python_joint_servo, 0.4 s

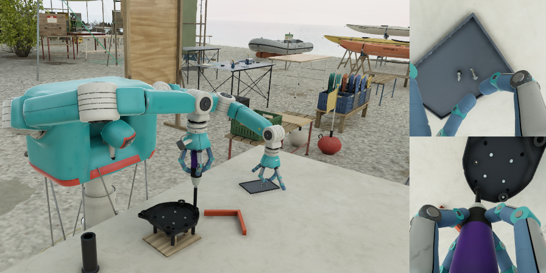R joints 109 19 -84 78 -73 83 116, 436 49 233, 2 0 -100, -80 60 -2, 28, tips 0 -22 120, 20 0 119, 0 19 119, -21 0 119. L joints 40 75 -47 81 -98 78 84, 453 526 30, 0 0 -100, 33 94 0, 11, tips 0 12 112, 96 0 108, 0 -12 111, -92 0 112. Torso joints 405. Base. Camera 1049 -732 675, -57 76 -32, 79 61 5
right.servo_j([1.904, 0.338, -1.461, 1.357, -1.268, 1.444, 2.018])
right.gripper.move(0.028)
right.move_thumb(0.000, -0.022, 0.120)
right.move_index(0.020, 0.000, 0.119)
right.move_middle(0.000, 0.019, 0.119)
right.move_ring(-0.021, 0.000, 0.119)
left.servo_j([0.692, 1.302, -0.827, 1.415, -1.705, 1.354, 1.458])
left.gripper.move(0.011)
left.move_thumb(0.000, 0.012, 0.112)
left.move_index(0.096, 0.000, 0.108)
left.move_middle(0.000, -0.012, 0.111)
left.move_ring(-0.092, 0.000, 0.112)
torso.move(0.405)
base.move(0.000, 0.000, 0.000)

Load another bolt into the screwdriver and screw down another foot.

right.servo_j([1.898, 0.335, -1.465, 1.357, -1.271, 1.440, 2.016])
right.gripper.move(0.013)
right.move_thumb(0.000, 0.002, 0.105)
right.move_index(-0.013, -0.003, 0.094)
right.move_middle(-0.003, -0.012, 0.097)
right.move_ring(0.014, -0.003, 0.092)
left.servo_j([0.693, 1.301, -0.828, 1.413, -1.705, 1.355, 1.457])
left.move_thumb(0.000, 0.012, 0.111)
left.move_ring(-0.095, 0.000, 0.109)
